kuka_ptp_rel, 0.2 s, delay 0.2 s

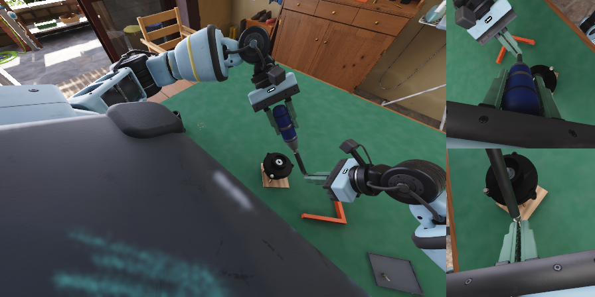R joints 89 28 -76 99 -97 63 -25, 482 7 124, 0 57 -82, 100 0 -1, 4. L joints 92 51 -61 107 -70 72 -91, 478 138 254, -5 -70 -71, -65 57 -51, 37. Torso joints 429. Head 45 55. Camera 153 51 568, 41 41 -82, 71 -71 0

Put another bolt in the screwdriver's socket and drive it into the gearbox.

R: PTP_REL {A1 0.16, A2 -0.25, A3 0.01, A4 0.06, A5 -0.07, A6 0.11, A7 0.37}
R: GRIP(0.0)
L: GRIP(26.7)
